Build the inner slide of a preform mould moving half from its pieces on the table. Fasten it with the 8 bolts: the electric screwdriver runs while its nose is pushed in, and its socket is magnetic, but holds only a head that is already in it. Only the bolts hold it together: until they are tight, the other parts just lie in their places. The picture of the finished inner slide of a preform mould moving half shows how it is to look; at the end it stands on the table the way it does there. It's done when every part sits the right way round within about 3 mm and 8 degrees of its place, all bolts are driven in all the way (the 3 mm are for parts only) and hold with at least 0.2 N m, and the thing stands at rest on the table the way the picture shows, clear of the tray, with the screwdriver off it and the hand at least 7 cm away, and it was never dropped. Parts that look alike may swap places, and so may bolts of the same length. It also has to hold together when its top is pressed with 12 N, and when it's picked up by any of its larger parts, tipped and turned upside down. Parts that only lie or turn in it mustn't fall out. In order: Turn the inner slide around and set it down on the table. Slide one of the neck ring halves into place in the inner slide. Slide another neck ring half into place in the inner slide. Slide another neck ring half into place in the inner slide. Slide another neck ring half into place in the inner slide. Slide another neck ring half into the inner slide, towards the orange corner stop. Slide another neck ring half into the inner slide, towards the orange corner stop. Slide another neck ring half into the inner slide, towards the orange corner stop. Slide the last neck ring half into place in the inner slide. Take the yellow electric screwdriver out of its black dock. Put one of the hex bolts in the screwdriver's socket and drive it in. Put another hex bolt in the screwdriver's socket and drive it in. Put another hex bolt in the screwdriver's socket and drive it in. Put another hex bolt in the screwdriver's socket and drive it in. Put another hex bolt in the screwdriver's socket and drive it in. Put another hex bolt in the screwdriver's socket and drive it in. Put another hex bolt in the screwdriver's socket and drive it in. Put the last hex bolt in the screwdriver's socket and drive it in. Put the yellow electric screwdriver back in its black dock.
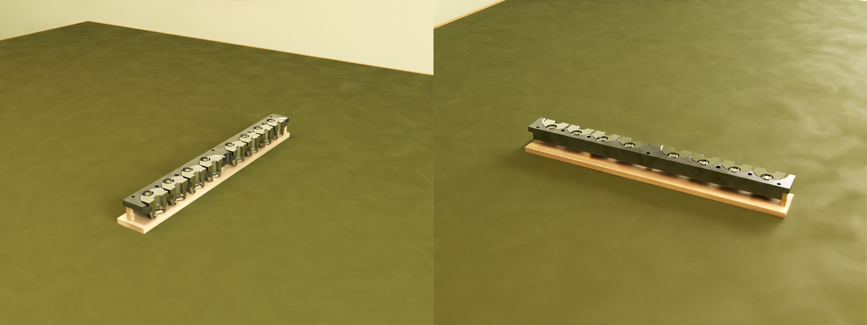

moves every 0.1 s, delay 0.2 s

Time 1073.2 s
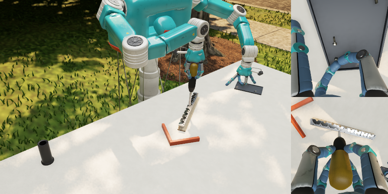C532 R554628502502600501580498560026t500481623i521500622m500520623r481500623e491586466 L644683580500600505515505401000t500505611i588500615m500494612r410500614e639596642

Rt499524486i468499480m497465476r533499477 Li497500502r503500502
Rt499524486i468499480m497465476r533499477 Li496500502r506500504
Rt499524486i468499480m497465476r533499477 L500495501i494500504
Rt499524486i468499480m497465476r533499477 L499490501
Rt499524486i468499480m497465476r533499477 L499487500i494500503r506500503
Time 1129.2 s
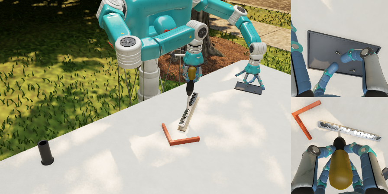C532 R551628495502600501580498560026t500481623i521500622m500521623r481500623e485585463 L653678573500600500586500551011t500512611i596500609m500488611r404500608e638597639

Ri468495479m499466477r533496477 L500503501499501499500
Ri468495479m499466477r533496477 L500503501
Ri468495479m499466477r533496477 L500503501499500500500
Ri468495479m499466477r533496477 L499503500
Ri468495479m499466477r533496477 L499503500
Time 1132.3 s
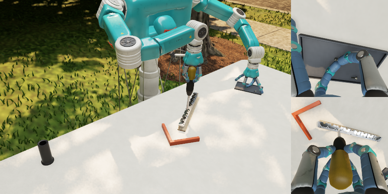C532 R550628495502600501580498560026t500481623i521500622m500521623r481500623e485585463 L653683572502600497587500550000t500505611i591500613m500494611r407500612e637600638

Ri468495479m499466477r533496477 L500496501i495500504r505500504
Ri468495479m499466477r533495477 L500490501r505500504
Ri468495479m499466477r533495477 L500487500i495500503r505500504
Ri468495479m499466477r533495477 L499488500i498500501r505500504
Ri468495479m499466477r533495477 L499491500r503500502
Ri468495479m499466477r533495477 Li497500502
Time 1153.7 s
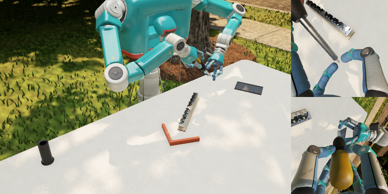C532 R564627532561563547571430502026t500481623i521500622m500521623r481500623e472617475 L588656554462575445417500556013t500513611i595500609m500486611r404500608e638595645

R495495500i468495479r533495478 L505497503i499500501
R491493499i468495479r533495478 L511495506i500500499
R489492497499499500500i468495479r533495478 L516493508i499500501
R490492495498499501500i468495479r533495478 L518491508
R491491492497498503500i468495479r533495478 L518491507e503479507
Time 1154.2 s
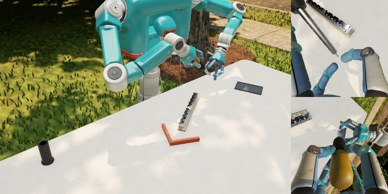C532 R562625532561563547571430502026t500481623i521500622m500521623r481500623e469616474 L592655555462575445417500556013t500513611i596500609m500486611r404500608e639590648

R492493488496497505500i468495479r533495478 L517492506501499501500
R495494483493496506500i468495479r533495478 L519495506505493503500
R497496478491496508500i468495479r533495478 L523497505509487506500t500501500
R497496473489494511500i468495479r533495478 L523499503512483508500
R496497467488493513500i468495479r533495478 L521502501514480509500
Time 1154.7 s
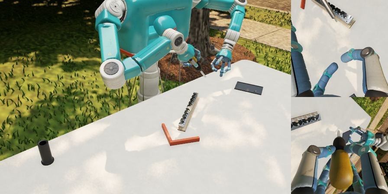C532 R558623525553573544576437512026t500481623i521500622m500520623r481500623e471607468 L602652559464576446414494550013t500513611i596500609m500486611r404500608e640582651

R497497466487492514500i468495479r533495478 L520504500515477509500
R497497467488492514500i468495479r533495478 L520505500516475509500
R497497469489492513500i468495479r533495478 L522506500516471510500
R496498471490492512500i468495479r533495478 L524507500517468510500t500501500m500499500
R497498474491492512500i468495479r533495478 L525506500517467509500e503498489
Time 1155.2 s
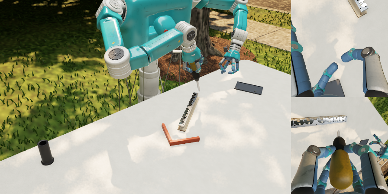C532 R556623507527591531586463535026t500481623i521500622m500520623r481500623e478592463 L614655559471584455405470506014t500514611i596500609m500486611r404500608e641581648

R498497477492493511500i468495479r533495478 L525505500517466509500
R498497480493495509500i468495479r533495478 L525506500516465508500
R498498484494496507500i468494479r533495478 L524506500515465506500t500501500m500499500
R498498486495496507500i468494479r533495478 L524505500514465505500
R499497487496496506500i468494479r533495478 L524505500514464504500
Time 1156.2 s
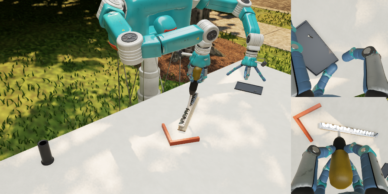C532 R553624486492599512583500556026t500481623i521500622m500521623r481500623e488581463 L642663558492598481487480403017t500516611i596500609m500485611r404500608e642584635

R500506498i468494479r533495478 L524507500508463498500e500503483
R499506500499500500500i468494479r533495478 L520510500507467497500
R499506500i468494479r533495478 L516515500505473497500
R499506500i468494479r533495478 L510518500503484498500
R500505501i468494479r533495478 L505517501501493499500
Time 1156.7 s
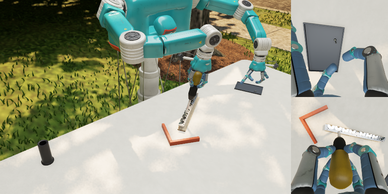C532 R553629484488599509581504558026t500481623i521500622m500521623r481500623e489581464 L655669558503600494550494414019t500517611i596500609m500484611r404500608e642588627

R500503501i468494479r533495478 L501512501
R499501501i468494479r533495478 L499508501
R499499501i468494479r533495478 L499503500500500500500
Ri468494479r533495478 L499500501
Ri468494479r533495478
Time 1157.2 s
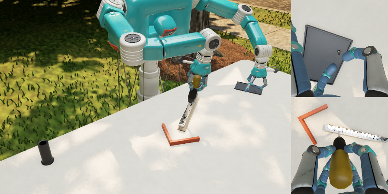C532 R553632484488599509581505558026t500481623i521500622m500521623r481500623e489583464 L657677558504600496559495420019t500517611i596500609m500484611r404500608e641592624

Ri468494479r533495478
Ri468494479r533495478
Ri468494479r533495478
Ri468494479r533495478
Ri468494479r533495478
Ri468494479r533495478
Ri468494479r533495478
Ri468494479r533495478
Ri468494479r533495478
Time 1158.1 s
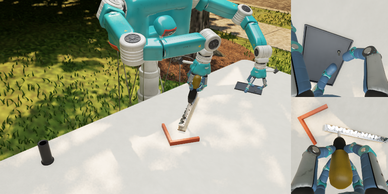C532 R553632484488599509581505558026t500481623i521500622m500521623r481500623e489583464 L657677558504600497560495420019t500517611i596500609m500484611r404500608e641592624

Ri468494479r533495478
Ri468494479r533495478
Ri468494479r533495478
Ri468494479r533495478
Ri468494479r533495478
Ri468494479r533495478
Ri468494479r533495478
Ri468494479r533495478
Ri468494479r533495478
Ri468494479r533495478
Ri468494479r533495478
R499498501i468494479r533494478
R498499500i468494479r533494478
R496501499i468494479r533494478
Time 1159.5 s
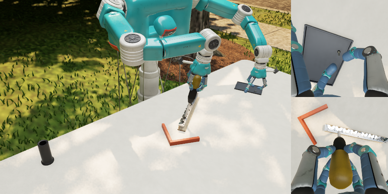C532 R553632484488599509581504558026t500481623i521500622m500521623r481500623e489583464 L657677558504600497560495420019t500517611i596500609m500484611r404500608e641592624

R497502500i468494479r533494478
R498501501i468494479r533494478
R499501501i468494480r533494478
R500501501i468494479r533494478
R500500501i468494479r533494478
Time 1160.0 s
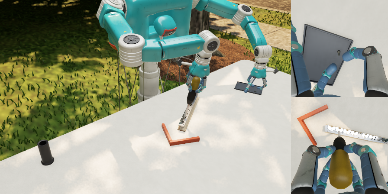C532 R552634483488599509581504558026t500481623i521500622m500521623r481500623e488584464 L657677558504600497560495420019t500517611i596500609m500484611r404500608e641592624

R499497501i468494479r533494478
Ri468494479r533494478
Ri468494479r533494478
Ri468494479r533494478
Ri468494479r533494478
Ri468494479r533494478
Ri468494479r533494478
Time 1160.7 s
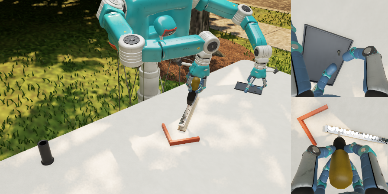C532 R552634483488599509581505558026t500481623i521500622m500521623r481500623e488584464 L657677558504600497560495420019t500517611i596500609m500484611r404500608e641592624

Ri468494479r533494478
R500498500i468494479r533494478
Ri468494479r533494478
R501499501i468494479r533494478
R501499501i468494479r533494478
R501499500i468494479r533494478
Ri468494480r533494478
R500498500i468494480r533494478
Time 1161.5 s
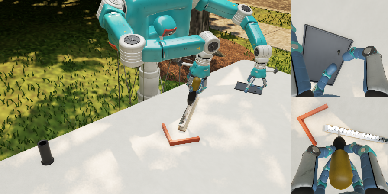C532 R553634483488599509581505558026t500481623i521500622m500521623r481500623e489584464 L657677558504600497560495420019t500517611i596500609m500484611r404500608e641592624

Ri468494480r533494478
R500498501i468494480r533494478
R499497501i468494480r533494478
R498497502499500498500i468494480r533494478
R496497503498500497500i468494480r533494478
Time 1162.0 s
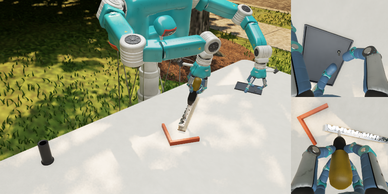C532 R553634483488599509581505558026t500481623i521500622m500521623r481500623e489584464 L657677558504600497560495420019t500517611i596500609m500484611r404500608e641592624

R494496505497500495500i468494479r533494477
R492496506497500494500i468494479r533494477
R491497506497500494500i468494480r533494478
R491498505497500494500i468494480r533494478
R493498504497500495500i468494480r533494478
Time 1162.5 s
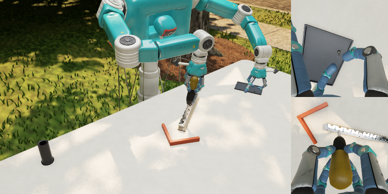C532 R550634485496600504582500558026t500481623i521500622m500521623r481500623e483585462 L657677558504600497560495420019t500517611i596500609m500484611r404500608e641592624

R495497503498500497500i468494479r533494477
R497498502i468494479r533494477
R499498501500500499500i468494479r533494477
Ri468494480r533494478
R499498501i468494480r533494478
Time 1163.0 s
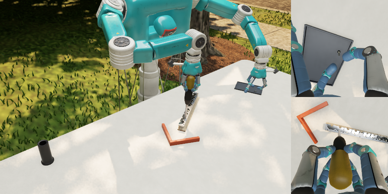C532 R548635486501600501582498558026t500481623i521500622m500521623r481500623e479585462 L657677558504600497560495420019t500517611i596500609m500484611r404500608e641592624

Ri468494479r533494477
R500498501i468494479r533494477
Ri468494479r533494477
Ri468494479r533494477
Ri468494479r533494477
Ri468494479r533494477
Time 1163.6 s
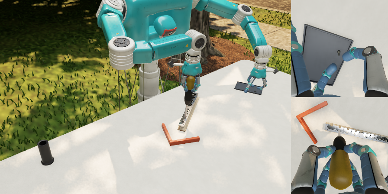C532 R548635486502600502582498558026t500481623i521500622m500521623r481500623e479585462 L657677558504600497560495420019t500517611i596500609m500484611r404500608e641592624

Ri468494479r533494477e500519505
Ri468494479r533494477
Ri468494479r533494477
Ri468494479r533494477
Ri468494479r533494477
Ri468494479r533494477
Ri468494479r533494477
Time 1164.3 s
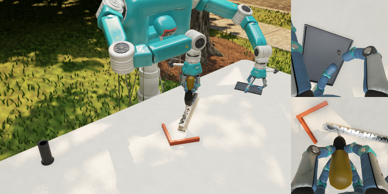C532 R548635486502600502582498558026t500481623i521500622m500521623r481500623e479590463 L657677558504600497560495420019t500517611i596500609m500484611r404500608e641592624

Ri468494479r533494477
Ri468494479r533494477
Ri468494479r533494477
Ri468494479r533494477
Ri468494479r533494477
R499498501i468494479r533494477
R499501501i468494479r533494477
R499503501i468494480r533494478
R499505501i468494480r533494478
Ri468494480r533494478
Ri468494480r533494478
R498502501i468494480r533494478
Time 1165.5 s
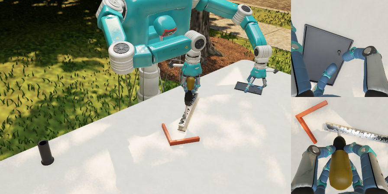C532 R548636486502600501582498558026t500481623i520500622m500521623r481500623e479591463 L657677558504600497560495420019t500517611i596500609m500484611r404500608e641592624

Ri468494480r533494477
R498503501i468494480r533494477
Ri468494480r533494478
R498503501i468494480r533494478
Ri468494480r533494478
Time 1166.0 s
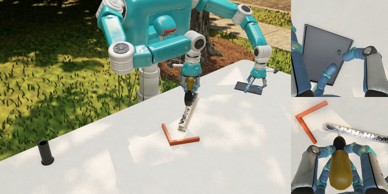C532 R548636487502600501581498558026t500481623i521500622m500521623r481500623e479591463 L657677558504600497560495420019t500517611i596500609m500484611r404500608e641592624

R498503501i468494480r533494477
R498503501i468494480r533494477
Ri468494480r533494478
R498503501i468494480r533494478
Ri468494480r533494478
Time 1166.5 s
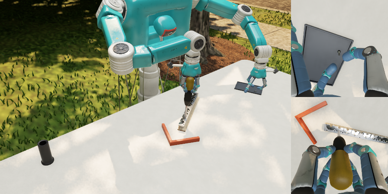C532 R548636487502600501581498558026t500481623i521500622m500521623r481500623e479591463 L657677558504600497560495420019t500517611i596500609m500484611r404500608e641592624

Ri468494480r533494478
R498503500i468494480r533494478
Ri468494480r533494478
Ri468494480r533494478
R499504501i468494480r533494478
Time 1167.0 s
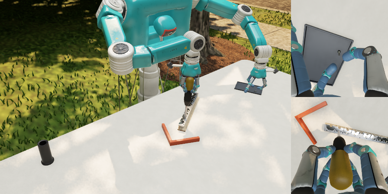C532 R548636487502600501581498558026t500481623i521500622m500521623r481500623e479591463 L657677558504600497560495420019t500517611i596500609m500484611r404500608e641592624

Ri468494480r533494478
R498503501i468494480r533494478
Ri468494480r533494478
Ri468494480r533494478
R499503500i468494480r533494478
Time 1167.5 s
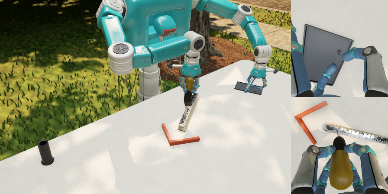C532 R548637487502600501581497558026t500481623i521500622m500521623r481500623e479591463 L657677558504600497560495420019t500517611i596500609m500484611r404500608e641592624

R499504500i468494480r533494478
Ri468494480r533494478
Ri468494480r533494478
Ri468494480r533494477
Ri468494480r533494477
